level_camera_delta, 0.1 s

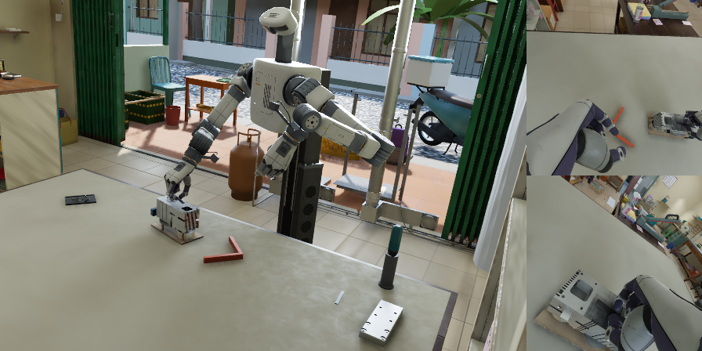R -250 659 1510, -1 100 -1, -69 -1 -72, 0, tips 18 37 106, 19 57 107, 7 45 63, -10 43 56, -22 41 51. L 29 467 1364, -41 73 55, 34 -44 84, 9, tips 15 -29 125, 15 -64 125, 6 -43 74, -10 -40 66, -21 -39 60. Base. Camera 778, 3 34 94, 100 -9 0

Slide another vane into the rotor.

R500500500500500500501t500503499i500497498m500500501r500500500l500500500 L500500500t500500500i500500500m500500500r500500500l500500500 B500500500
